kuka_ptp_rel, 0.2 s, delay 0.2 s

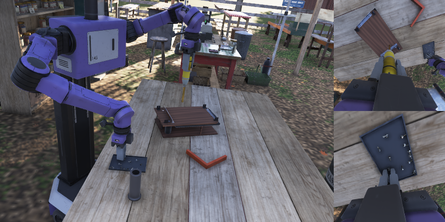R joints 84 51 63 107 -84 -73 61, 439 -216 19, 0 0 -100, 34 -94 0, 9. L joints 123 37 70 93 -29 -109 87, 511 148 358, 0 0 -100, 0 -100 0, 34. Torso joints 771. Base. Camera 1014 -883 685, -44 78 -45, 84 53 10

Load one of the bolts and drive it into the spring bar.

R: PTP_REL {A1 -0.33, A2 -0.17, A3 -0.18, A4 -0.26, A5 -0.44, A6 0.47, A7 -0.06}
R: GRIP(9.4)
L: GRIP(0.4)
